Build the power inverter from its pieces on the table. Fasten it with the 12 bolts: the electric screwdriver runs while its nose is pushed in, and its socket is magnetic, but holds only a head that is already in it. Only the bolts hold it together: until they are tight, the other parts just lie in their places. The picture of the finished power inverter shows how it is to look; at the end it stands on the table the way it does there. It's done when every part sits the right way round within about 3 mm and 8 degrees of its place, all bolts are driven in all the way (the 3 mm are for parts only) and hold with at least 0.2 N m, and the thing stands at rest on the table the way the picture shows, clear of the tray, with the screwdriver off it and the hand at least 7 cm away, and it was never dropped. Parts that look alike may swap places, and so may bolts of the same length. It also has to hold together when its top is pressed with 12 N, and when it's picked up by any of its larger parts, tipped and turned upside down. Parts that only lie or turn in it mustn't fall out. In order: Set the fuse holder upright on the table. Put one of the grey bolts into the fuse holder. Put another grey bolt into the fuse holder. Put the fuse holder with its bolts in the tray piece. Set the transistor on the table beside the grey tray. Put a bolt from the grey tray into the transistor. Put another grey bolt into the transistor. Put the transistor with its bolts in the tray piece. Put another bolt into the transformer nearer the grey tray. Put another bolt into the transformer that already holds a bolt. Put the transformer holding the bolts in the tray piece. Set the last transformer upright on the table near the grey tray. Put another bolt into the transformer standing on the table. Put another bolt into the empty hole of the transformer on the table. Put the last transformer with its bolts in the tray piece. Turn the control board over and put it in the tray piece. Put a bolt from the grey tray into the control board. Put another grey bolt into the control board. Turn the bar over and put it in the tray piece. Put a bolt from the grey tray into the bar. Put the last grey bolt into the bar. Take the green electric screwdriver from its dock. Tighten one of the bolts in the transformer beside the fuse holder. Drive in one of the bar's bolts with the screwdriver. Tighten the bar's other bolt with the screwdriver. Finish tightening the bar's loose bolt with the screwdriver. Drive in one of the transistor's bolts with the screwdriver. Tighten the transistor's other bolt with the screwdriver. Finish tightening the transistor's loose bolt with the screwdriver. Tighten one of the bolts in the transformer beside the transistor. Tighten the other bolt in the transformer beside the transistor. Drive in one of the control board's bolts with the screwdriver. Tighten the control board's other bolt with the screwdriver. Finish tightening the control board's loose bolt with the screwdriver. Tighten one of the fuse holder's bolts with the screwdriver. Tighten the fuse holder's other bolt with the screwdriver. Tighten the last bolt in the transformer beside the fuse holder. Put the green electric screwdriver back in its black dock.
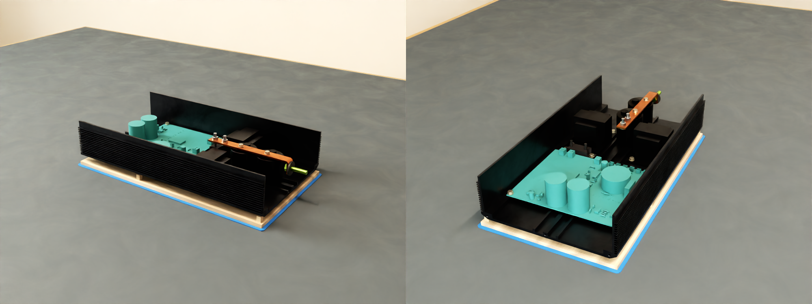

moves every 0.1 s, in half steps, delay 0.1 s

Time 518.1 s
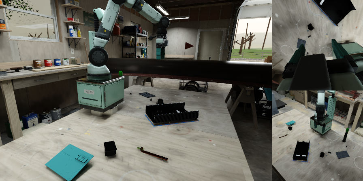C515 R547510518500600500459500409094e475419496

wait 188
R500498500
R500492502
R500488502
R500484502500502500500
R498488504500508500497
R497500512500514500500
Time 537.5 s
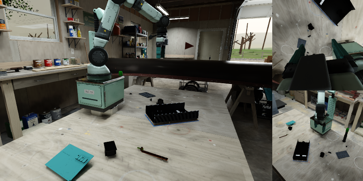C515 R547508519500600500458500409094e475419496

R494522521500520500493
R493548529500528500500
R490568537500532500496
R486582542500534500500
R485588544500536500495
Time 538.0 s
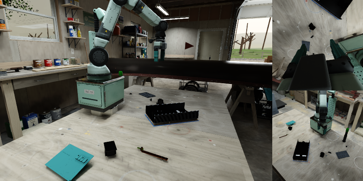C515 R545519527500600500437500422083e480422501

R487588544500538500500
R489586543500538500495
R489588543502538500500
R489590543502538498496
R491590543500538498500
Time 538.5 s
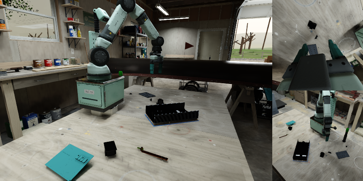C515 R542543538500600500413500450069e490430513

R493590543500538500495
R493590545500536500500
R489592545500538500497
R486588540500536500500
R486582536502532498500
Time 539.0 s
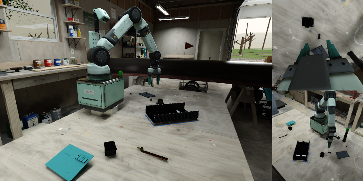C515 R539568550499600499401499483061e499445530

R487568530502528498500
R493550525500522500500
R496534519500514500500
R499520510500508500503
hold
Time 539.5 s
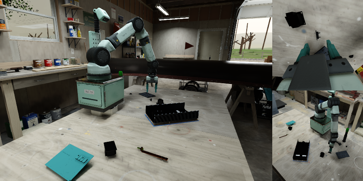C515 R537582557500600500400500504061e501453538

hold
hold
R500500500500500500496
hold
hold
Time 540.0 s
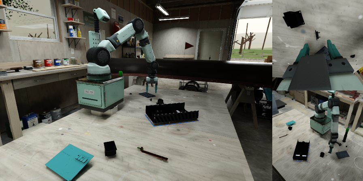C515 R537583557500600500400500505060e501454538

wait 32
R498500502502498500500
R498498504504494498500
R497498508504486498500
R492500515506478497500
R490502519509470493503
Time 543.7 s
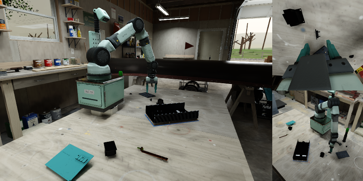C515 R536583559501600502400501498060e502453537

R490500523511460489500
R491500525509452487497
R489500525506450485500
R490502521504450483494
R494504515500450482500
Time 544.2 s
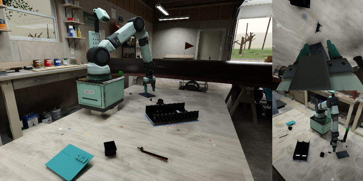C515 R534583565510599512410514458057e502452535

R497504506496450478500
R496502498492450479500
R495502490488452481500
R494502485484454480500
R492502479480454480497
